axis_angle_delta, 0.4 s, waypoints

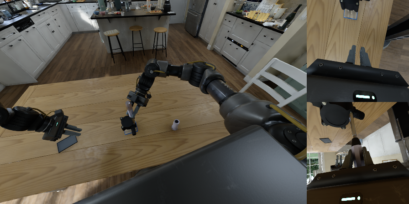R 453 -13 996, -46 63 -63, -80 -60 -1, 28. L 457 272 970, -7 -49 -87, -99 15 0, 14. Base. Camera 120 -26 1489, 59 -22 -78, -35 -94 0

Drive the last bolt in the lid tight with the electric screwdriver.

right position: 0.0 0.1 -0.5; rotation: -0.92 0.40 0.00 0.6; gripper: 0.0
left position: 0.1 0.0 0.0
